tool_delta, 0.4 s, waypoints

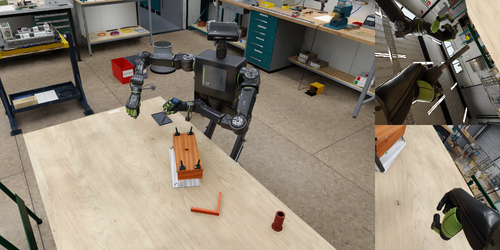R -293 969 1503, 0 100 -3, -20 -3 -98, 2, tips 18 35 106, 18 59 108, 7 44 74, -10 40 66, -22 39 59. L -106 862 1391, -47 -7 -88, 83 31 -46, 0, tips 16 -43 124, 17 -52 123, 6 -42 78, -10 -38 74, -23 -36 72. Base. Camera 1103, 1 56 83, 100 -2 0

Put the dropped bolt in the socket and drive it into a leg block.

R508513506499502449501t500500500i500500500m500500500r500500500l500500499 L499500500500501500500t502486494i502511495m500499496r500498491l502498488 B500500500
